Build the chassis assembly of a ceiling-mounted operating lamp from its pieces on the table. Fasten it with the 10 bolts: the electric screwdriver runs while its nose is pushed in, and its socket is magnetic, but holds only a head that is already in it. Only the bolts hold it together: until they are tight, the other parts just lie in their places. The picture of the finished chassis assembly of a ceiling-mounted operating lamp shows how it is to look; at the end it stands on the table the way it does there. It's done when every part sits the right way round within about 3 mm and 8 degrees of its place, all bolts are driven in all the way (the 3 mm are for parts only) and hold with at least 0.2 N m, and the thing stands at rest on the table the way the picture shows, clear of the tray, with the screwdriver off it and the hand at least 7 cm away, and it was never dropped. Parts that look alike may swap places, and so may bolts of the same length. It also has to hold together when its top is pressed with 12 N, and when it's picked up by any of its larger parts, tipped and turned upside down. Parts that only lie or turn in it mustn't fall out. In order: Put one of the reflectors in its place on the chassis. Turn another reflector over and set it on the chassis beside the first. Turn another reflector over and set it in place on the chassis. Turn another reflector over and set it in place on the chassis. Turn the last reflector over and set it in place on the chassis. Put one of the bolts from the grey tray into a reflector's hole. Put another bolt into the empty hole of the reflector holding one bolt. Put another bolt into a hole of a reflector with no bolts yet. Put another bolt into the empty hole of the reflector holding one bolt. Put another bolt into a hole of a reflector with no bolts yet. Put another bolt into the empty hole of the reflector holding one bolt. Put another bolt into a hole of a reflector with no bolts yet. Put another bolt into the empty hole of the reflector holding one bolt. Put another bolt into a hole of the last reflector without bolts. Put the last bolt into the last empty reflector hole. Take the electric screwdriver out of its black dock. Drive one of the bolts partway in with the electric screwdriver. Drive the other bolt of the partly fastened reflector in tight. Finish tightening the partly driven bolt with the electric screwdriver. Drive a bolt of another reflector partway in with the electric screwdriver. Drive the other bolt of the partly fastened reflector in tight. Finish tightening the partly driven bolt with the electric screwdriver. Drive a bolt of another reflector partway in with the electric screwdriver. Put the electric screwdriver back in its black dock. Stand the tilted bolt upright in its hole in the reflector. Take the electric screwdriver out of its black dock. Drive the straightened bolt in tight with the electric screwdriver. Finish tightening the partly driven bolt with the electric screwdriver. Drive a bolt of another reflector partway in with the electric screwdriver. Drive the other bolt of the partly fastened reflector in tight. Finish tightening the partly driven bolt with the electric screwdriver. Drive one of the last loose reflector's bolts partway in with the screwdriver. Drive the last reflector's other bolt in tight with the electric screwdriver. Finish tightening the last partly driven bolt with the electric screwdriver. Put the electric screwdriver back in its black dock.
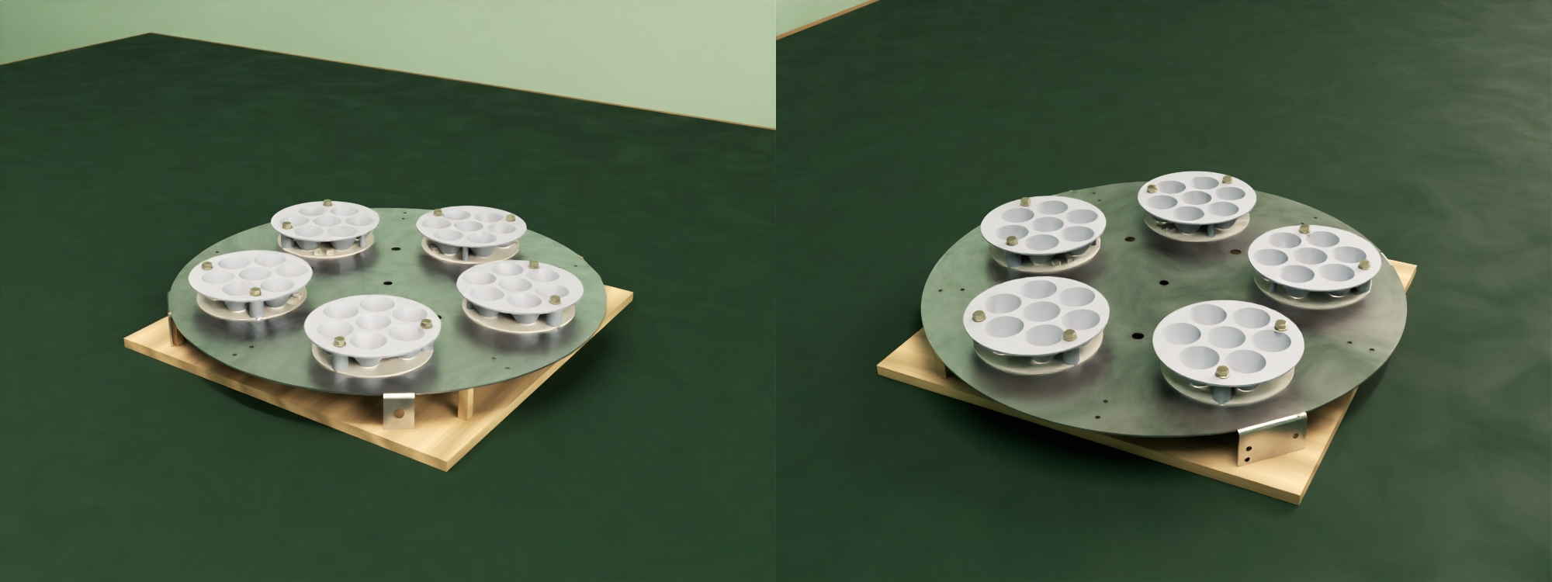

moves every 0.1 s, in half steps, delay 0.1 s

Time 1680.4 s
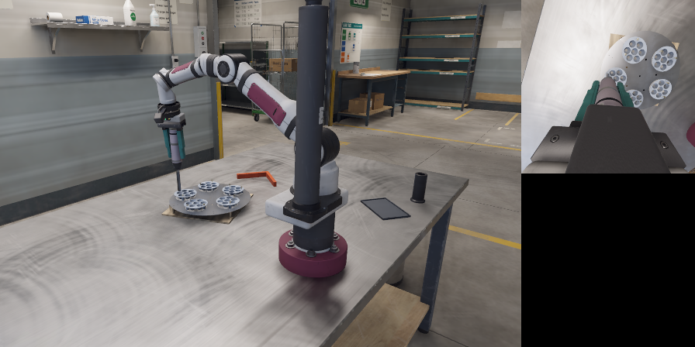C519 R433586544504599514597500475033

hold
hold
hold
hold
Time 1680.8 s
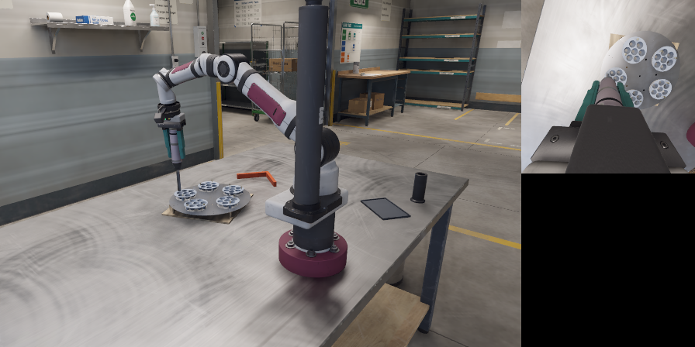C519 R433586544504599514597500475033

hold
hold
hold
hold
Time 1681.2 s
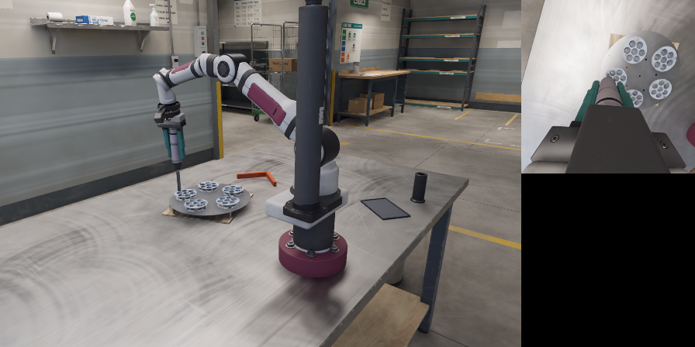C519 R433586544504599514597500475033

hold
hold
hold
hold
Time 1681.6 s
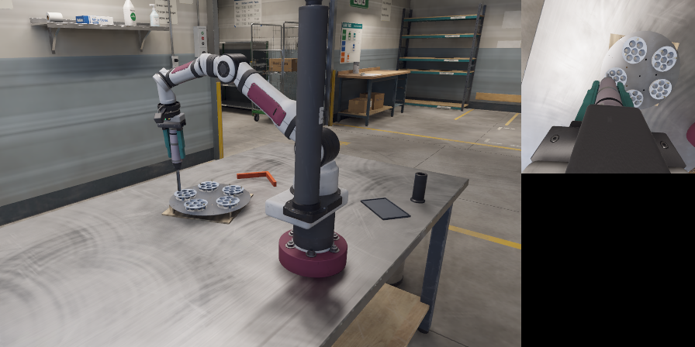C519 R433586544504599514597500475033

hold
hold
hold
hold
